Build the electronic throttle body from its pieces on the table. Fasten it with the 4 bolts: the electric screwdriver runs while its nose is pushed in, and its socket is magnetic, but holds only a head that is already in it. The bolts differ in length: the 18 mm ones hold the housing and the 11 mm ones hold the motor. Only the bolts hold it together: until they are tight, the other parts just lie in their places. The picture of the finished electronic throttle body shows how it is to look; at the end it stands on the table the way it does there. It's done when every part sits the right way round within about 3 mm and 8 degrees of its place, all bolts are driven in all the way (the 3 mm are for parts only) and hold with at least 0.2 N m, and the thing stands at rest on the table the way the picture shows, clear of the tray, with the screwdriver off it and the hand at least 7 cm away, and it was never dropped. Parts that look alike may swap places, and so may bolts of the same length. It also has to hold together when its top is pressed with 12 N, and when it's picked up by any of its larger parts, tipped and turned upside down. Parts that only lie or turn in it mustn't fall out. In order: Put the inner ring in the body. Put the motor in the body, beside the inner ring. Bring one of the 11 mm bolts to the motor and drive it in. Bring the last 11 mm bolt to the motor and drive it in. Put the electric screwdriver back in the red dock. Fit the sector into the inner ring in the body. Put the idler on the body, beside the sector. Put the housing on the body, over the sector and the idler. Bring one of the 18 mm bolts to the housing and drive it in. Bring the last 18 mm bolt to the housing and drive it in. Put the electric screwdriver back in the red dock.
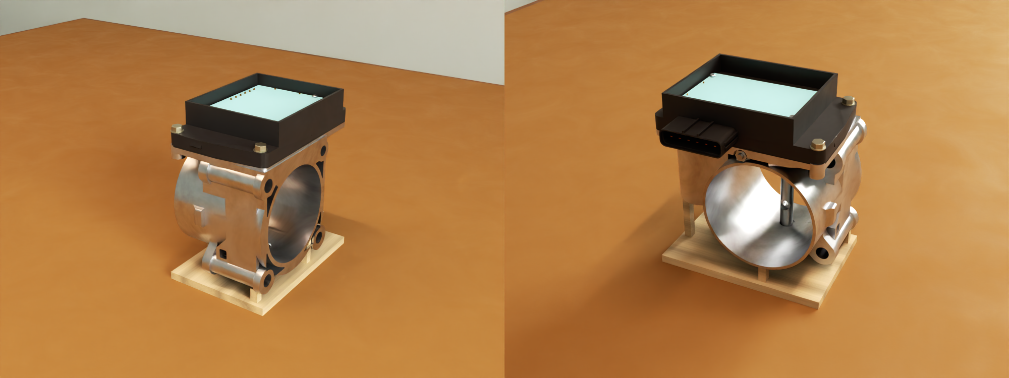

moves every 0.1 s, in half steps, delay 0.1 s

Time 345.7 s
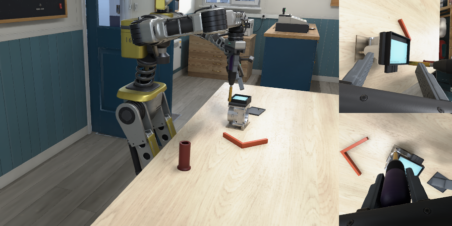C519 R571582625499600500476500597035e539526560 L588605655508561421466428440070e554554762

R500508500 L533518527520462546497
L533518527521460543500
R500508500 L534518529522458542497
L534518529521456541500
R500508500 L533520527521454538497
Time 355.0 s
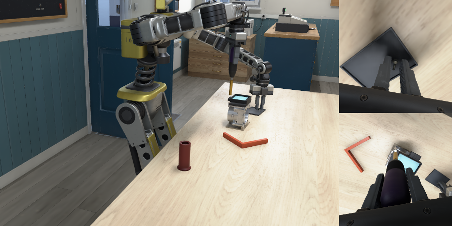C519 R571573625499600500476500597035e538521560 L622646687499600500599501514016e574568735

L500502500500500500503
L500500500500500500484
hold
hold
hold
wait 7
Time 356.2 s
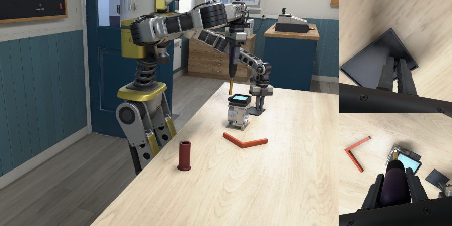C519 R571573625499600500476500597035e538521560 L622646687499600500599501514008e574568735

hold
L500498500
L500486500
L497478500
L490488504
L486504505
L490514504
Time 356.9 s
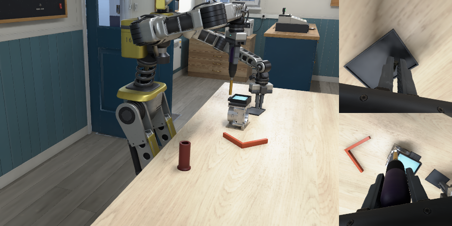C519 R571573625499600500476500597035e538521560 L620644688499600500599501514008e573567737

L496516501
hold
L500502500500500500514
L500500500499500499507
hold
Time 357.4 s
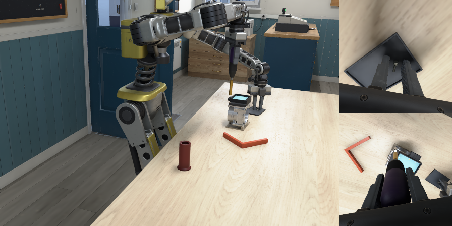C519 R571573625499600500476500597035e538521560 L620646688500600500599500514015e573568737

hold
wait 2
L500496500500500500504
L500486500
L502474496500500500520
L503470492
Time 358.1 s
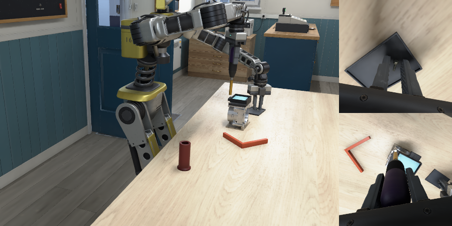C519 R571573625499600500476500597035e538521560 L620644688500600500599500514033e573567738

L502474490501500501507
L500482492
L499490493
L499496496
hold
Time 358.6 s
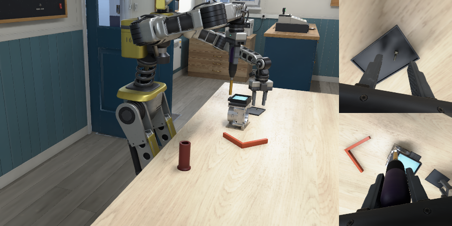C519 R571573625499600500476500597035e538521560 L620639686499600500599501514044e574566737

hold
hold
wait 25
L500500500499500499488
L500504500499502499500
L501510499500502500484
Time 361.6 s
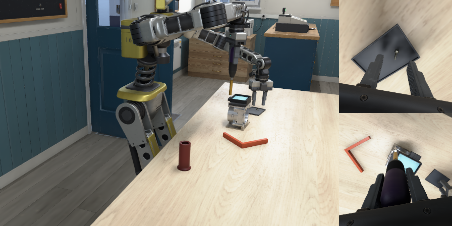C519 R571573625499600500476500597035e538521560 L620639686500600500599500514032e573566738

L500522497500502500500
L500530497500504500500
L500528497
L500522497
L500514500
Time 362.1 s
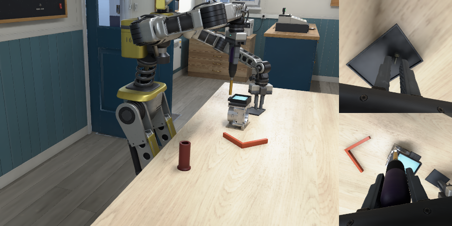C519 R571573625499600500476500597035e538521560 L620645685500600500599500512016e574569735

hold
hold
L500502500500500500484
hold
hold
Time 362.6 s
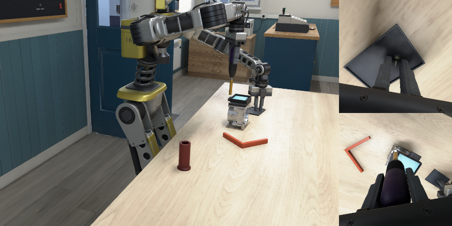C519 R571573625499600500476500597035e538521560 L620646685500600500599500512003e574569735

hold
hold
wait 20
L500500500
R503490500 L499484499500502500500
R507478502 L497464497499504499500
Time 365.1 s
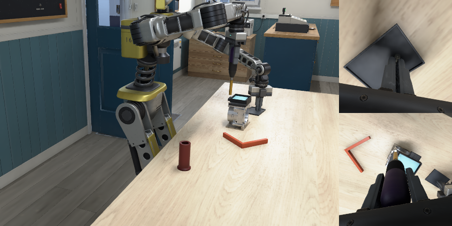C519 R571573625499600500476500597035e538521560 L620645685500600500599500511003e574569735

R511464506 L492448491492520497500
R515454508 L485442481482538495500
R521446508 L480452475478550493500
R526442511 L477470472476556492500
R535444514e504472537 L476480471475558487500
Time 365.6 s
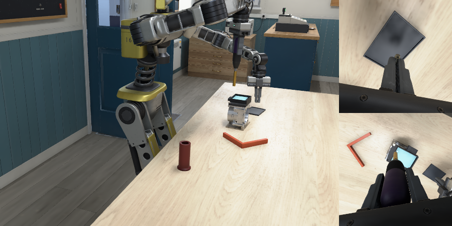C519 R576560627499600500476500597035e539516566 L616633680503599484597494476003e570564743

R542448516 L477480472475558485500
R546470518 L477478472475556482500
R547494516 L477478469477556480500
R533518510 L476478471477554478500e485486522
R514526504 L477478472477554475500
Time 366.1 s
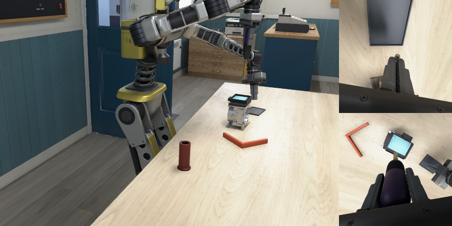C519 R587555631499600500476500597035e542514576 L610627672505592461569468434003e565562750

R501524501 L476476471476552471500
R500516500 L474478472476550471500
R501508499 L476478473478550466500
L477476472478548464500
L476476471478546461500
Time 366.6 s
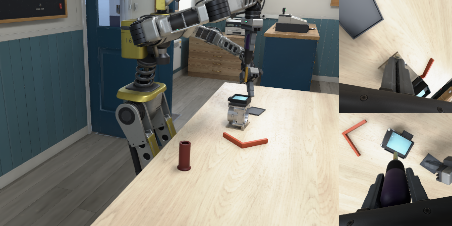C519 R588560631499600500476500597035e543516576 L603621664507579439519439423003e561560756

L474476472477544459500
L476474473478542458500
L477474472478540455500
L477476472478538452500
L476476473480536451500
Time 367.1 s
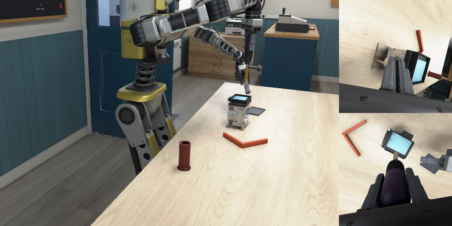C519 R588560631499600500476500597035e543516576 L597614656509561421463429441003e556560759

L476474473478534449500
L476474473479532447500
L476474473479530447500
L476474473480526445500
L474474475479522444500
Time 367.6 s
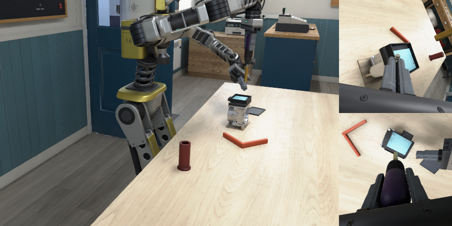C519 R588560631499600500476500597035e543516576 L591607649509540409419450470003e552565760

L474474475479520441500
L476476471479520441500
L476476465480518442500
L484486450484512455500
L492494432489508470500
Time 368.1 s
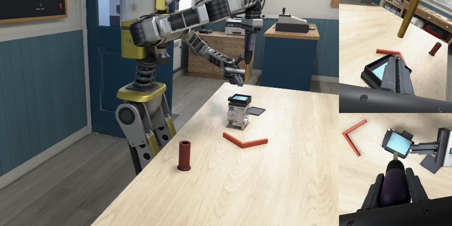C519 R588560631499600500476500597035e543516576 L585601640509518402401493490003e545581756

L499500439495504486500
L501504459
L501504480
hold
hold
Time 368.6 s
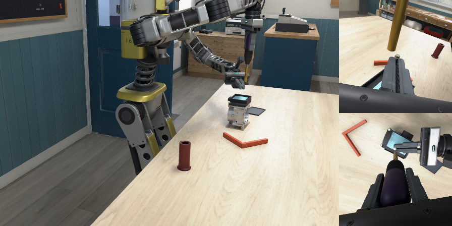C519 R588560631499600500476500597035e543516576 L585602630508515401400499492003e549586749

hold
L500498500499500499500
hold
hold
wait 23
R492500500
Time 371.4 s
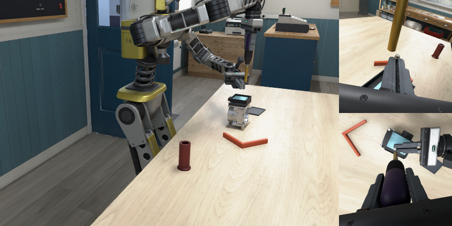C519 R588560631499600500476500597035e543516576 L585601630508514401400500492003e549587748

R480502496
R482504495
R492506500
R499506501
R500508500
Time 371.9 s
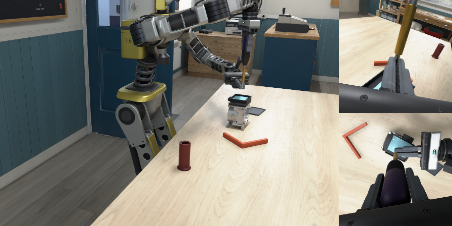C519 R585561630499600500476500597035e542517573 L585601630508514401400500492003e549587748

hold
hold
hold
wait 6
R500504500
R500506500
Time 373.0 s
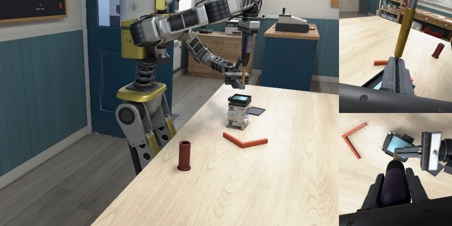C519 R585562630499600500476500597035e542518573 L585602630508515401400500492003e549586749

R500510500
R500510500
hold
L500494500
R499500501
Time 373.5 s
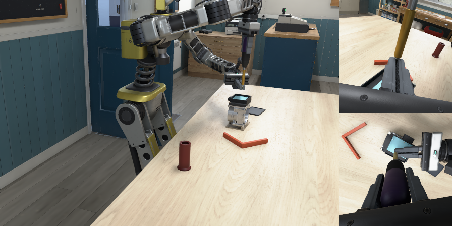C519 R585563630499600500476500597035e542518573 L585602630508515401400500492003e549586749

R499498501
R500498500
R500500500e499494499
hold
hold
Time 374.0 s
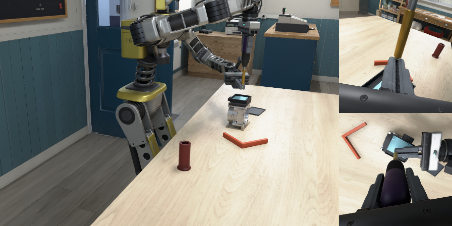C519 R585562630500600500476500597035e542517573 L585602630508515401400500492003e549586748

hold
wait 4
R500498500
R504488502
R508478503
R513478505
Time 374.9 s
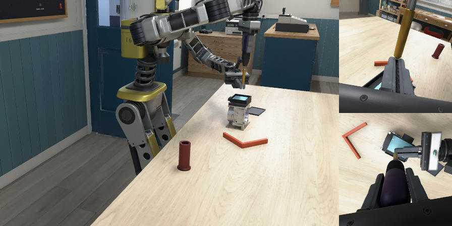C519 R586560631499600500476500597035e542516574 L585601630508514401400500492003e548586748

R514484504
hold
hold
hold
hold
hold
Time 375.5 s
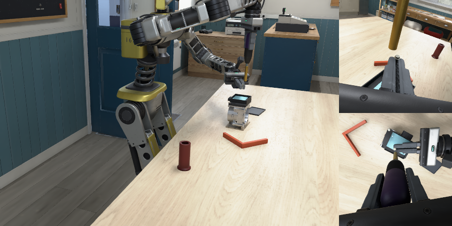C519 R587559631499600500476500597035e543516576 L585601630508514401400500492003e548586748

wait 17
R493502498
R483508496
R483510496
R493508498
R500508500
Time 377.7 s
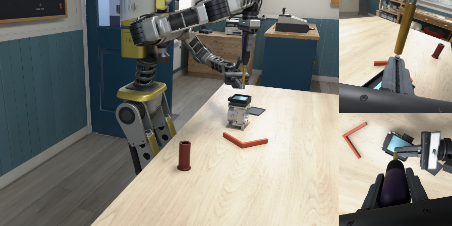C519 R585561630500600500476500597035e542517573 L585601630508514401400500492003e548586748

R500508500
hold
R499500499
hold
R500500500
hold
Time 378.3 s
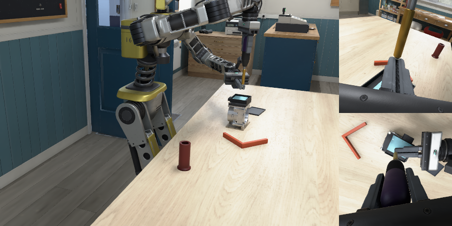C519 R585562630499600500476500597035e542517573 L585602630508515401400500492003e548586748

L500498500500500500500
hold
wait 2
R499500501
hold
R497500500
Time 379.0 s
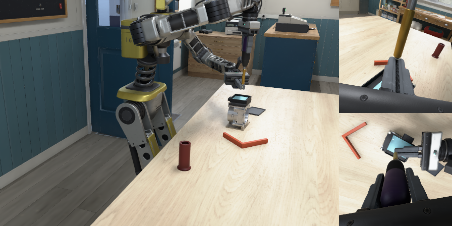C519 R585562631500600500476500597035e542517573 L585602630508515401400500492003e549586748

R497500500
hold
hold
R500500500
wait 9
R499502501
R499506501
R499508501
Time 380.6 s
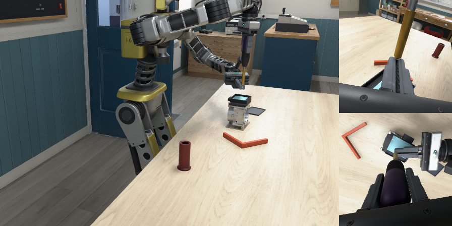C519 R584563631500600500476500597035e542517573 L585602630508515401400500492003e549586748

R500510500
hold
R500504500
R500498500
R500496500
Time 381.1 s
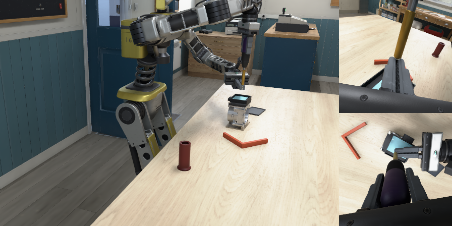C519 R585563631500600500476500597035e542518573 L585602630508515402400500492003e549586749

hold
hold
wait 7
R497504500
R497506500
R500508500
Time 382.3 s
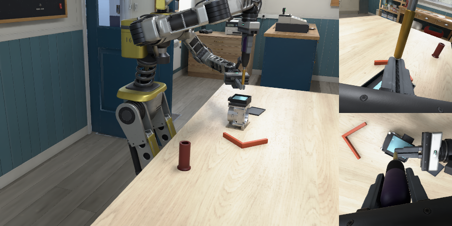C519 R584563631500600500476500597035e542518573 L585602630508515401400500492003e549586748

R500510500 L500496500
hold
hold
R500500500
R500496500
